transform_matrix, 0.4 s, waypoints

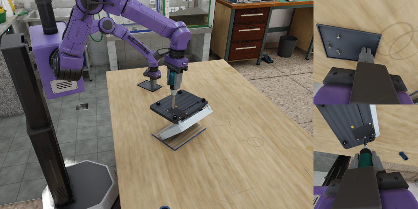R 460 -405 328, -9 -1 -100, 17 -98 0, 35. L 606 128 15, 0 0 -100, 37 -93 0, 2. Base. Camera 7 -1210 827, 35 76 -55, 90 -43 -1
right matrix: 0.980 0.174 -0.091 0.460 0.174 -0.985 -0.013 -0.405 -0.092 -0.003 -0.996 0.328; gripper: 0.035
left matrix: 0.930 0.368 -0.002 0.606 0.368 -0.930 0.003 0.128 -0.001 -0.004 -1.000 0.015; gripper: 0.002
base: 0.000 0.000 0.000

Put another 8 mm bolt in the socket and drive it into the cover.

right matrix: 0.980 0.174 -0.091 0.457 0.174 -0.985 -0.014 -0.383 -0.092 -0.002 -0.996 0.332; gripper: 0.001
left matrix: 0.927 0.376 -0.001 0.604 0.376 -0.927 0.000 0.128 0.000 -0.001 -1.000 0.027; gripper: 0.000
